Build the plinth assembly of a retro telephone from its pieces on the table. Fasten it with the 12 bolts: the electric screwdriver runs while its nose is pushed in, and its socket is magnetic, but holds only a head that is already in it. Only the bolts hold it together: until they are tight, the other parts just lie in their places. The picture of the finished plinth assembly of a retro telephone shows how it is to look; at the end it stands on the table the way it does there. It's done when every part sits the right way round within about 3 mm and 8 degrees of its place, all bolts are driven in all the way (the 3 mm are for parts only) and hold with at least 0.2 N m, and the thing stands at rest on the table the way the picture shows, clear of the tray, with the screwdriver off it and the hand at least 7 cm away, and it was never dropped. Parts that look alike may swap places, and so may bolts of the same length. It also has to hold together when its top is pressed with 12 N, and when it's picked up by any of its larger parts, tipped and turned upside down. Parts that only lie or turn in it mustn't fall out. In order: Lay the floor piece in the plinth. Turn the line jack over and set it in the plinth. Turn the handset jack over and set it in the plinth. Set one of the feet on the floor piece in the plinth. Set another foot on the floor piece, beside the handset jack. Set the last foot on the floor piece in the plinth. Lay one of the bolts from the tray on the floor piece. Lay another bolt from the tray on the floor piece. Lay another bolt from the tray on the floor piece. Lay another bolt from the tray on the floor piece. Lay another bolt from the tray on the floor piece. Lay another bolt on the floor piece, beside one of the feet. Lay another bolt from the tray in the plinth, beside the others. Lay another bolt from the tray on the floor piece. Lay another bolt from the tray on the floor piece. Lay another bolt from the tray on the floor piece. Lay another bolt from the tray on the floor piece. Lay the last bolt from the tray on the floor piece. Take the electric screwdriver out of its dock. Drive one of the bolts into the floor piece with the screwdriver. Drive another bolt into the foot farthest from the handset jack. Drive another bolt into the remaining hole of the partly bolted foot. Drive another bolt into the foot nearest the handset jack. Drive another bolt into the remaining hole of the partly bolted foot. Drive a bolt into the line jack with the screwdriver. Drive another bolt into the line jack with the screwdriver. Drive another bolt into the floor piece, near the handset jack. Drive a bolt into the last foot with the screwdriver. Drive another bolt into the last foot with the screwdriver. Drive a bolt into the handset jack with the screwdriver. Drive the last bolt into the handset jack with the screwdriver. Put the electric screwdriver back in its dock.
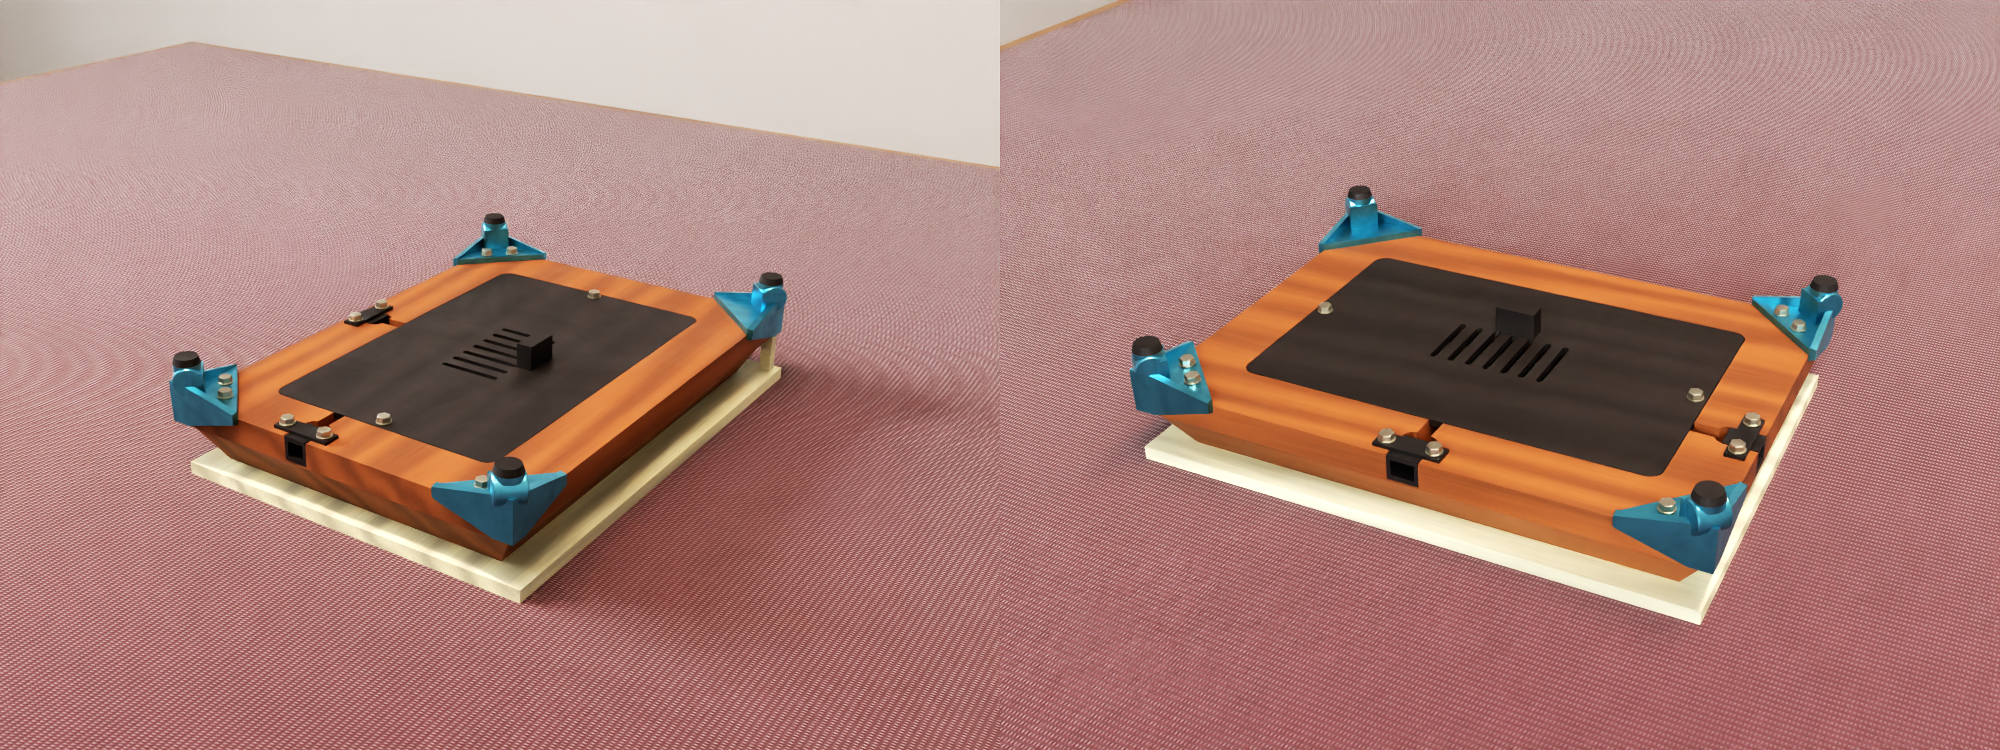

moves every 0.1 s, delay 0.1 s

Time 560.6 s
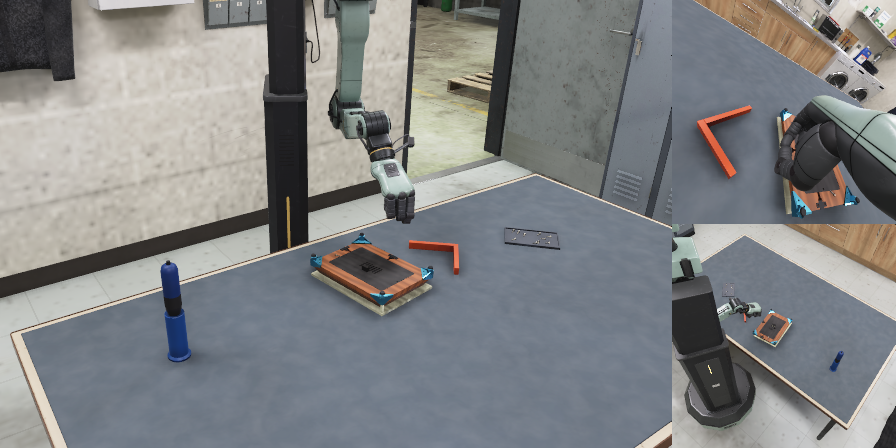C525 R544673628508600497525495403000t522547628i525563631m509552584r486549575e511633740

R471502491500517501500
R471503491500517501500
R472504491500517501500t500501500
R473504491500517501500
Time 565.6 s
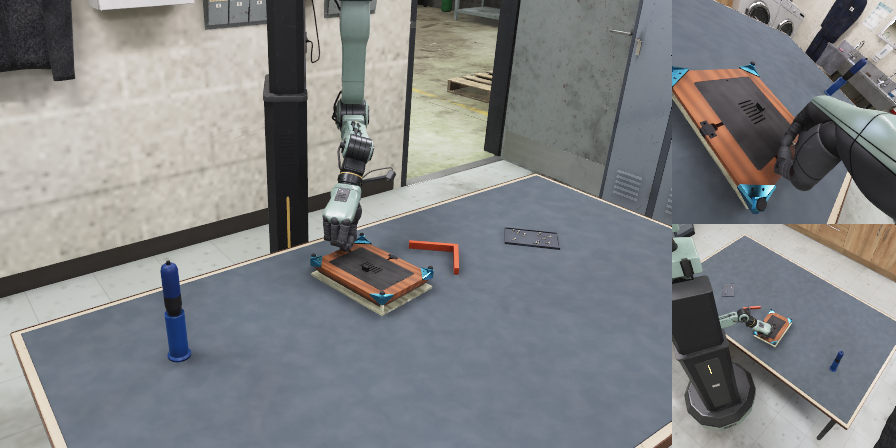C525 R511688617503600493458495409000t522547628i525563630m509552584r486549575e515634736

R500506500
R500505500
hold
hold
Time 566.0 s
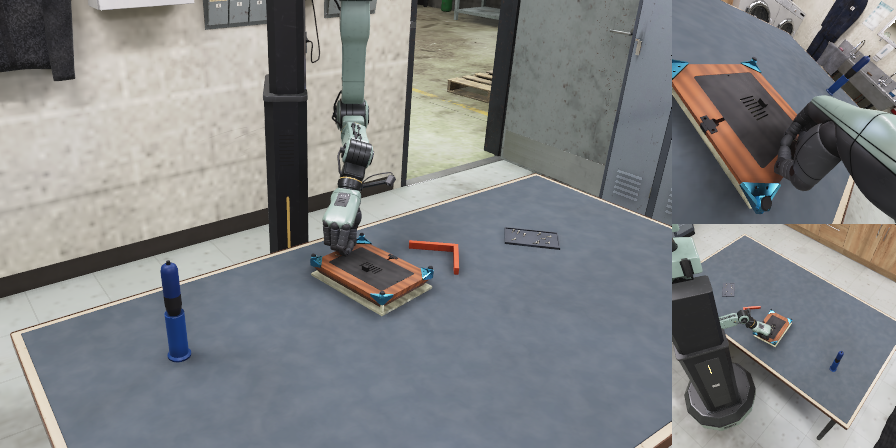C525 R511690617503600493458495409000t522547628i525563630m509552584r486549575e515634736

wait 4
Rt500501500i500499500
Rt500499500i500501500
hold
Rt500498500i500502500
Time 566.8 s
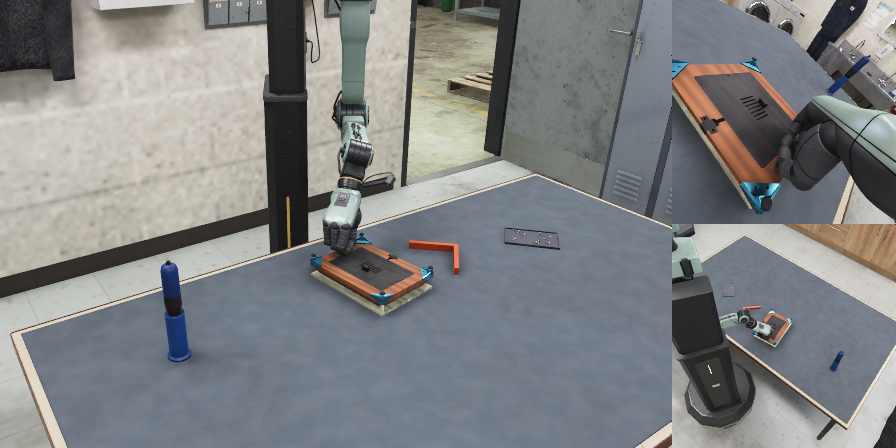C525 R511690617503600493458495409000t522547628i525563630m509552584r486549575e515634736

Rt500495500i499506500m500500502r500500502
Rt500493500i499507500m500500503r500500503
Rt500493500r500500503
Rt500494501m499500503r500500502
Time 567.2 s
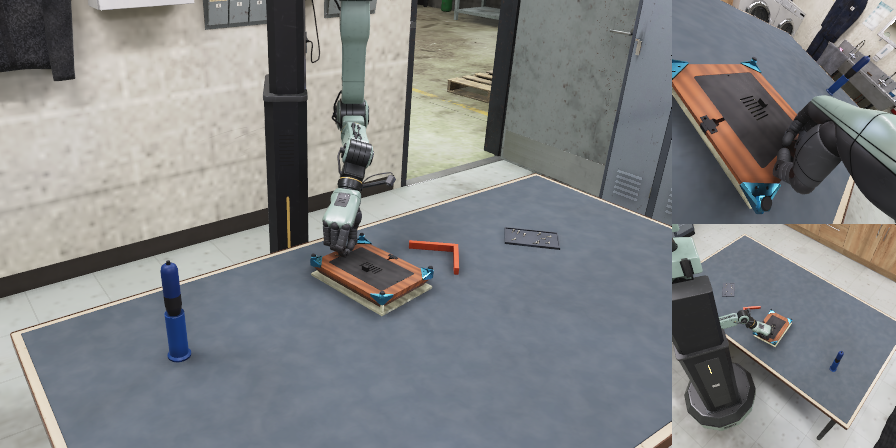C525 R511690617503600493458495409000t522542628i524570630m509552587r486549578e515634736

hold
R500499500r500500501
R500496500
R499492501
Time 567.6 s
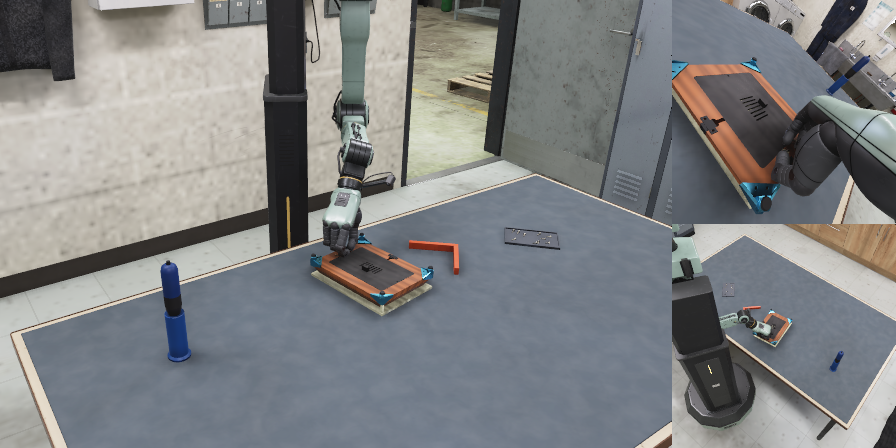C525 R511690617503600493458495409005t522538629i524571630m508552589r486549579e515634736

R495489502t500503500
R491489504t500504500
R490490505
R493493504
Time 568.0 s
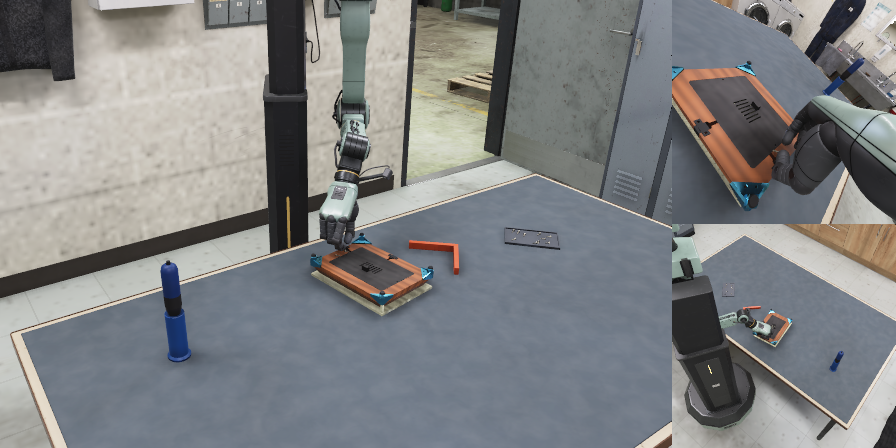C525 R508685618503600493458495409002t522540629i524571630m508552589r486549580e515634737

R497497502
hold
hold
hold
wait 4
